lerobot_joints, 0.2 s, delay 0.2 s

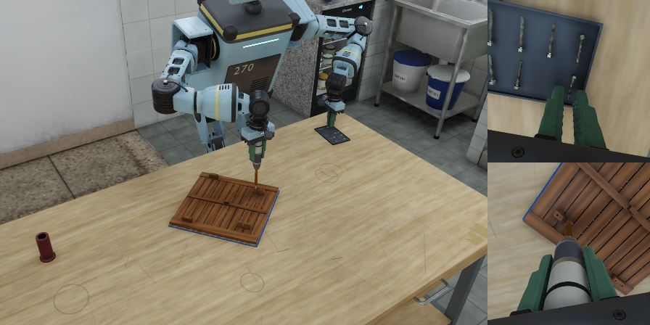R joints 101 49 -85 105 -97 89 55, 484 -244 181, 1 0 -100, 2 -100 0, 31. L joints 80 79 -104 136 -128 65 -33, 256 338 27, 0 0 -100, -99 15 0, 12. Torso joints 455. Base. Camera 1628 -1096 1143, -67 47 -57, 56 83 3
{"right_j1.pos": 101.2, "right_j2.pos": 48.9, "right_j3.pos": -85.0, "right_j4.pos": 105.4, "right_j5.pos": -97.3, "right_j6.pos": 89.4, "right_j7.pos": 55.5, "right_grip.pos": 28, "left_j1.pos": 80.4, "left_j2.pos": 79.5, "left_j3.pos": -104.4, "left_j4.pos": 135.5, "left_j5.pos": -128.3, "left_j6.pos": 65.2, "left_j7.pos": -33.0, "left_grip.pos": 11, "t1.pos": 455.0, "forward.pos": 0.0, "left.pos": 0.0, "turn_left.pos": 0.0}

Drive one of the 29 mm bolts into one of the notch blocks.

{"right_j1.pos": 101.0, "right_j2.pos": 48.9, "right_j3.pos": -85.8, "right_j4.pos": 105.3, "right_j5.pos": -97.6, "right_j6.pos": 88.5, "right_j7.pos": 55.3, "right_grip.pos": 1, "left_j1.pos": 80.4, "left_j2.pos": 79.6, "left_j3.pos": -104.3, "left_j4.pos": 135.6, "left_j5.pos": -128.3, "left_j6.pos": 65.3, "left_j7.pos": -33.1, "left_grip.pos": 11, "t1.pos": 454.7, "forward.pos": 0.1, "left.pos": -0.1, "turn_left.pos": 0.0}
